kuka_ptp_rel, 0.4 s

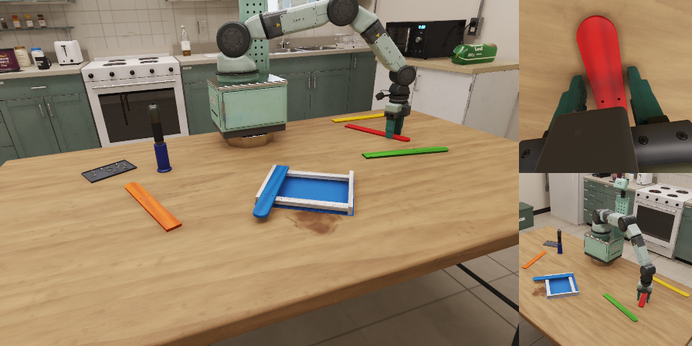R joints -67 72 5 68 -8 41 53, 209 530 16, 0 0 -100, 37 -93 0, 50. Camera 1168 -337 431, -86 28 -43, 32 95 -4

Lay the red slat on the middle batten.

GRIP(9.9)
